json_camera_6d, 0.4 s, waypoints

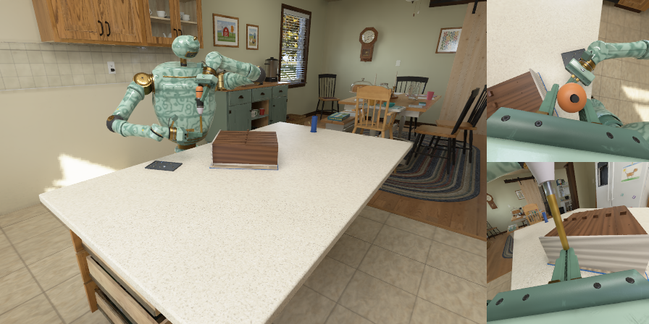R -224 -140 1393, 93 1 38, 35 32 -88, 2. L -215 -310 1334, -34 94 -7, -76 -23 62, 35. Base. Camera 1240, 0 -94 -35
{"right": {"position": [-0.224, -0.140, 1.393], "rotation": [0.130, -0.946, -0.298, 0.355, 0.325, -0.877], "gripper": 0.002}, "left": {"position": [-0.215, -0.310, 1.334], "rotation": [-0.563, -0.257, -0.786, -0.755, -0.226, 0.615], "gripper": 0.035}, "base": [0.000, 0.000, 0.000]}

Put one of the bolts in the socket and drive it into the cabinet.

{"right": {"position": [-0.226, -0.138, 1.394], "rotation": [0.128, -0.945, -0.301, 0.354, 0.327, -0.876], "gripper": 0.004}, "left": {"position": [-0.215, -0.309, 1.335], "rotation": [-0.559, -0.259, -0.788, -0.757, -0.230, 0.612], "gripper": 0.000}, "base": [0.000, 0.000, -0.001]}
